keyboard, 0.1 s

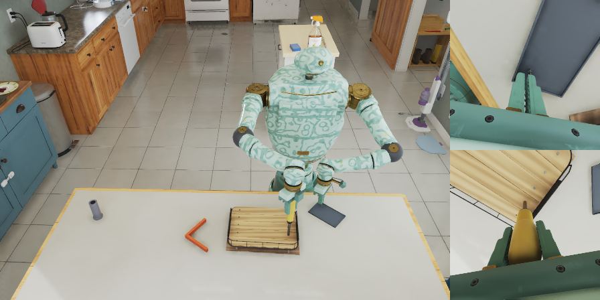R 230 1102 1042, 1 100 -1, 75 0 66, 34. L 417 1273 1250, 0 100 -1, -59 -1 -81, 4. Base. Camera 1305, -2 60 80, 100 4 0

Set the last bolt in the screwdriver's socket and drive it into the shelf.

R> x34 L> s1 q7 z11
